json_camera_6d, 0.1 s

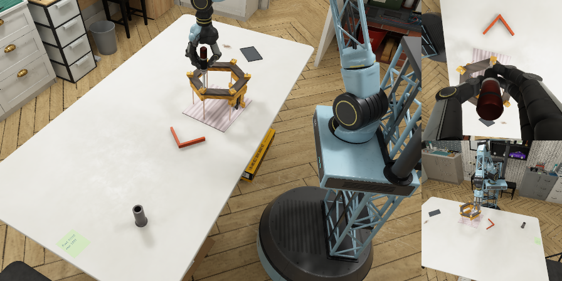R -27 -336 1412, -1 68 73, -91 -30 27, 17, tips 0 -24 175, 30 10 176, 0 16 177, -30 95 176. Base. Camera 1154, 0 -68 -73
{"arm": {"position": [-0.027, -0.336, 1.412], "rotation": [-0.405, 0.664, -0.628, -0.914, -0.300, 0.272], "gripper": 0.017, "thumb": [0.000, -0.024, 0.175], "index": [0.030, 0.010, 0.176], "middle": [0.000, 0.016, 0.177], "ring": [-0.030, 0.095, 0.176]}, "base": [0.000, 0.000, 0.000]}

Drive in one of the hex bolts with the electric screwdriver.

{"arm": {"position": [-0.026, -0.337, 1.410], "rotation": [-0.405, 0.664, -0.629, -0.914, -0.301, 0.272], "gripper": 0.002, "thumb": [0.000, -0.004, 0.167], "index": [0.030, 0.001, 0.172], "middle": [0.000, -0.007, 0.166], "ring": [-0.030, 0.095, 0.176]}, "base": [0.000, 0.000, 0.000]}
